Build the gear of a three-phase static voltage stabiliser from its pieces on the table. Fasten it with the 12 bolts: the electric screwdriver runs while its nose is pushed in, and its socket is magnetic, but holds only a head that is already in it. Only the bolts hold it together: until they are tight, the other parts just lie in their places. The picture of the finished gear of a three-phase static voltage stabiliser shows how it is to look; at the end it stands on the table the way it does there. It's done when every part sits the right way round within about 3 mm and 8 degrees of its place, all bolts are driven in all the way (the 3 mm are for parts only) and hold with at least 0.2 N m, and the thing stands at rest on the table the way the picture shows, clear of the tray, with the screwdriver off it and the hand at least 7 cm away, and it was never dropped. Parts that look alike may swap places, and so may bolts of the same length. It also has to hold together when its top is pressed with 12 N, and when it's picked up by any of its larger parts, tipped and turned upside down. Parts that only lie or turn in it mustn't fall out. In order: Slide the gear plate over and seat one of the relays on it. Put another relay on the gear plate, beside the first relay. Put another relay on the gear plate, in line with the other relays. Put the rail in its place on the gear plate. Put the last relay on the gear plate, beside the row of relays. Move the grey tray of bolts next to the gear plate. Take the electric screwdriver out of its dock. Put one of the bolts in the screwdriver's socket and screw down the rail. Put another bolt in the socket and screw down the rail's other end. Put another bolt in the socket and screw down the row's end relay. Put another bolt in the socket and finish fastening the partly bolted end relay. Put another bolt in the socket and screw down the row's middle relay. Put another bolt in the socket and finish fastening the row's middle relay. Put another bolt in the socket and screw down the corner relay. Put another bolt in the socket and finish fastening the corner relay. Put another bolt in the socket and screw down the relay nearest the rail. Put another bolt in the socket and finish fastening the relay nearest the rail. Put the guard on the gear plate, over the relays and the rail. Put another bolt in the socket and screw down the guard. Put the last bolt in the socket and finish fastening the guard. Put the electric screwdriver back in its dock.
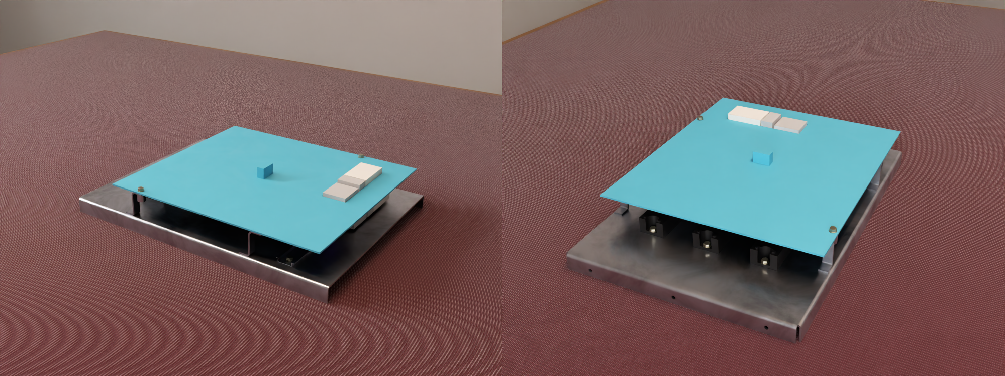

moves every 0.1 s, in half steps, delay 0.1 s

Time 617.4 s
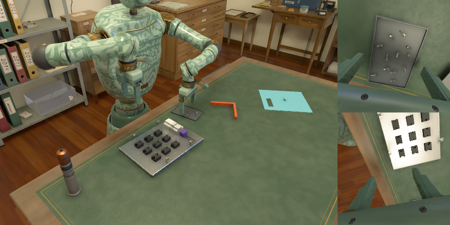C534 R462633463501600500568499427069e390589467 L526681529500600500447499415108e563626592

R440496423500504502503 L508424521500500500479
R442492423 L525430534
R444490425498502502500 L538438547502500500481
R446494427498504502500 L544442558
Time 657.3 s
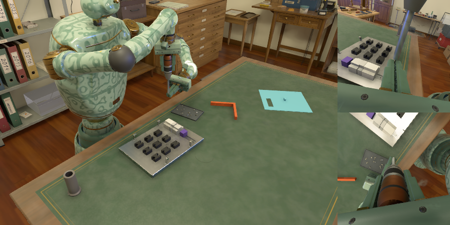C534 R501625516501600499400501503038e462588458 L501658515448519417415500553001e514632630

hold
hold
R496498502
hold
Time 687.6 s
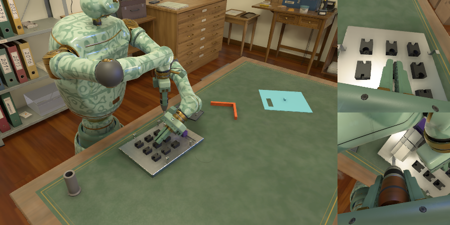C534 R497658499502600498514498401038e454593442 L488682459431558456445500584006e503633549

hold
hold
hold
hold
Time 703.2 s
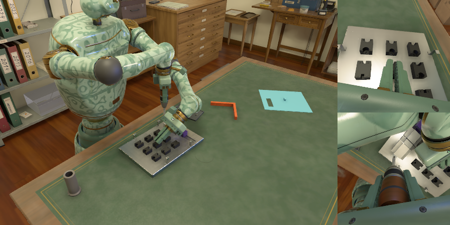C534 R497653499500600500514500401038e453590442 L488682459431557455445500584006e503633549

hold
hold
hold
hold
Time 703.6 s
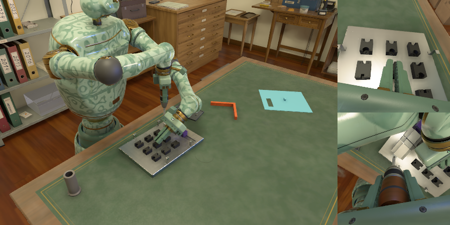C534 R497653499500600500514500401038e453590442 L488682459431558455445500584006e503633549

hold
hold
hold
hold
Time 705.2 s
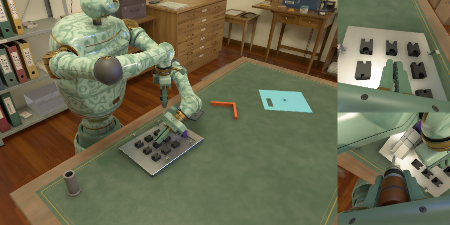C534 R497653499500600500514500401038e453590442 L488682459431558455445500584006e503633549

hold
hold
hold
hold
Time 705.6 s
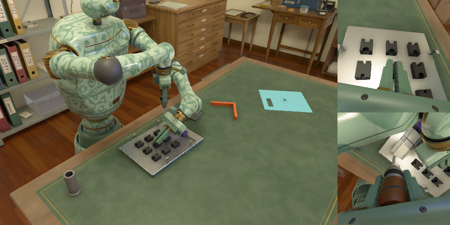C534 R497653499500600500514500401038e453590442 L488682459431558455445500584006e503633549

hold
hold
hold
hold
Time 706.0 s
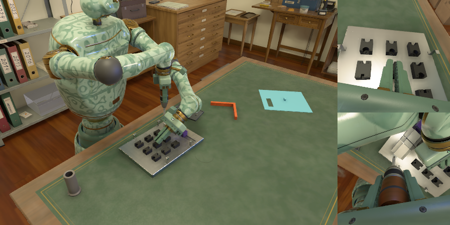C534 R497653499500600500514500401038e453590442 L488682459431558455445500584006e503633549

hold
hold
hold
hold
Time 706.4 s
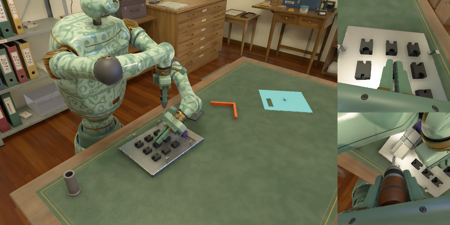C534 R497653499500600500514500401038e453590442 L488682459431558455445500584006e503633549

hold
hold
hold
hold
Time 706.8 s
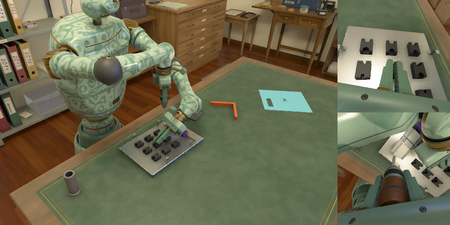C534 R497653499500600500514500401038e453590442 L488682459431558455445500584006e503633549

hold
hold
hold
hold
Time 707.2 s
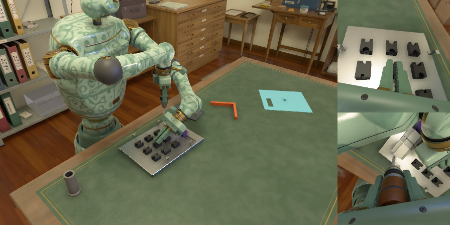C534 R497653499500600500514500401038e453590442 L488682459431558455445500584006e503633549

hold
hold
hold
hold
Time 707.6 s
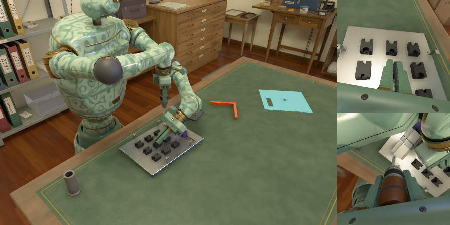C534 R497653499500600500514500401038e453590442 L488682459431558455445500584006e503633549

hold
hold
hold
hold
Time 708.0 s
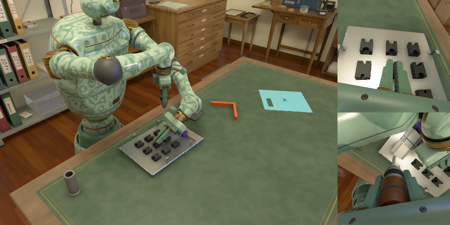C534 R497653499500600500514500401038e453590442 L488682459431558455445500584006e503633549

hold
hold
hold
hold
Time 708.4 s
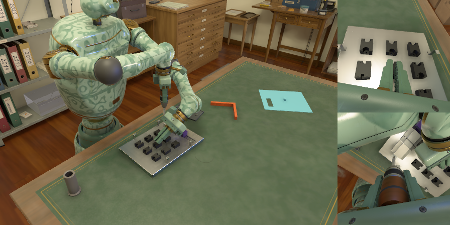C534 R497653499500600500514500401038e453590442 L488682459431558455445500584006e503633549

hold
hold
hold
hold
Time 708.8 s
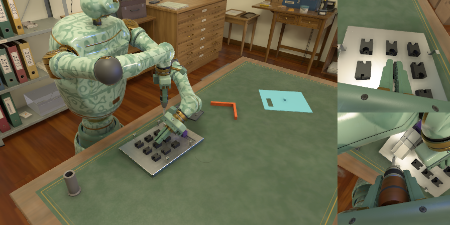C534 R497653499500600500514500401038e453590442 L488682459431558455445500584006e503633549

hold
hold
hold
hold
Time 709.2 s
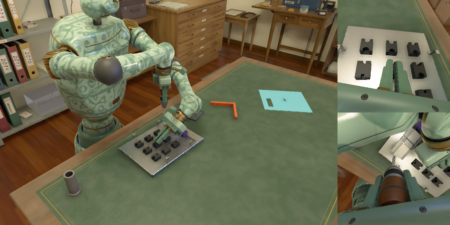C534 R497653499500600500514500401038e453590442 L488682459431558455445500584006e503633549

hold
hold
hold
hold
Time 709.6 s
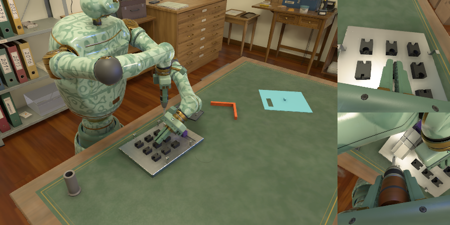C534 R497653499500600500514500401038e453590442 L488682459431558455445500584006e503633549

hold
hold
hold
hold
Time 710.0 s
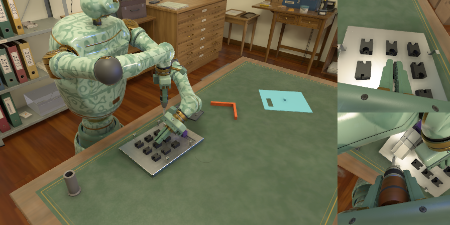C534 R497653499500600500514500401038e453590442 L488682459431558455445500584006e503633549

hold
hold
hold
hold
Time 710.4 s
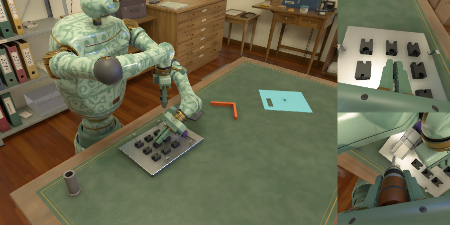C534 R497653499500600500514500401038e453590442 L488682459431558455445500584006e503633549

hold
hold
hold
hold
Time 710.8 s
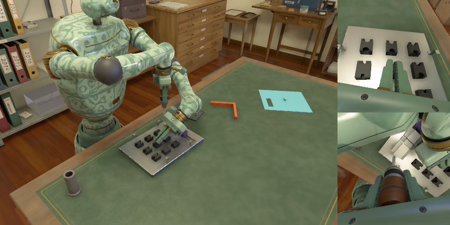C534 R497653499500600500514500401038e453590442 L488682459431558455445500584006e503633549

hold
hold
hold
hold
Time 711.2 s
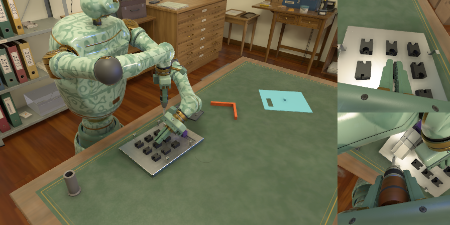C534 R497653499500600500514500401038e453590442 L488682459431558455445500584006e503633549

hold
hold
hold
hold
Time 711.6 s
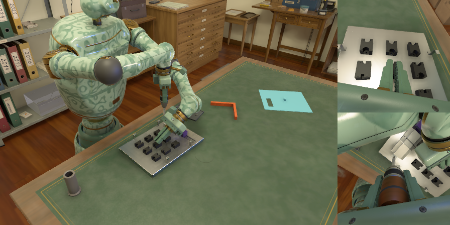C534 R497653499500600500514500401038e453590442 L488682459431558455445500584006e503633549

hold
hold
hold
hold
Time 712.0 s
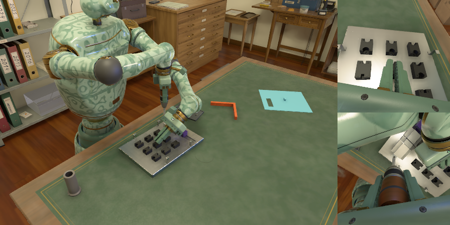C534 R497653499500600500514500401038e453590442 L488682459431558455445500584006e503633549

hold
hold
hold
hold
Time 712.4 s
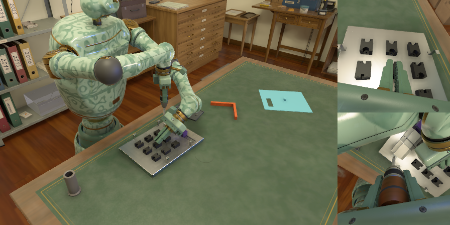C534 R497653499500600500514500401038e453590442 L488682459431558455445500584006e503633549

hold
hold
hold
hold
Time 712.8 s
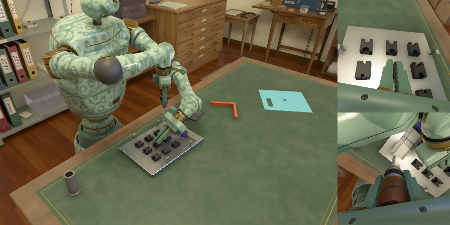C534 R497653499500600500514500401038e453590442 L488682459431558455445500584006e503633549

hold
hold
hold
hold
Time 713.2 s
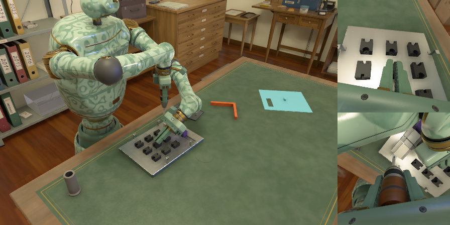C534 R497653499500600500514500401038e453590442 L488682459431558455445500584006e503633549

hold
hold
hold
hold
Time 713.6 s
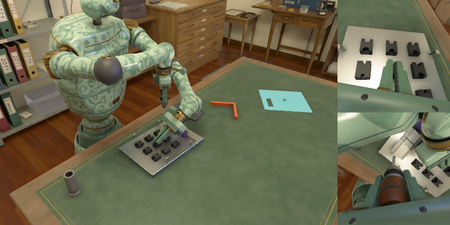C534 R497653499500600500514500401038e453590442 L488682459431558455445500584006e503633549

hold
hold
hold
hold
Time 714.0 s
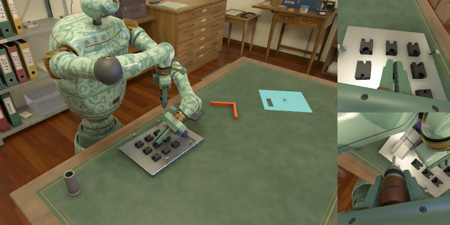C534 R497653499500600500514500401038e453590442 L488682459431558455445500584006e503633549

hold
hold
hold
hold
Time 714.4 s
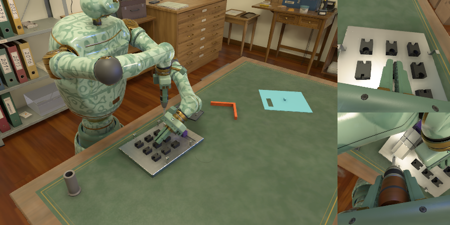C534 R497653499500600500514500401038e453590442 L488682459431558455445500584006e503633549

hold
hold
R498496500
R498488502
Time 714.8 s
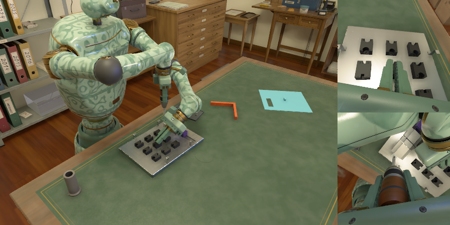C534 R497653499500600500514500401038e453590442 L488682459431557455445500584006e503633549

R496480504
R494466505
R492456505
R484454497
